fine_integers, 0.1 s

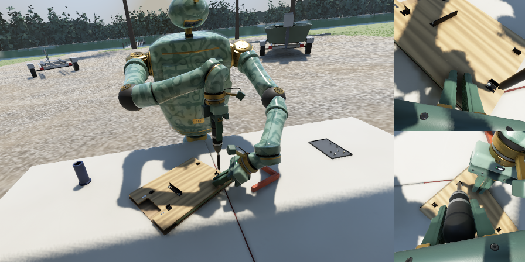R 475 19 191, 1 0 -100, 99 12 1, 35. L 532 -3 36, -30 -73 -61, -92 39 0, 10. Base. Camera 1126 -124 534, -89 10 -44, 15 98 -9
47545,1877,19150,20743,23498,73,3500,53214,-251,3582,12762,-19189,6311,977,0,0,0

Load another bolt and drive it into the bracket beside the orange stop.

47566,1843,18737,20752,23498,95,40,53134,-203,3135,12817,-19248,6238,988,7,16,1
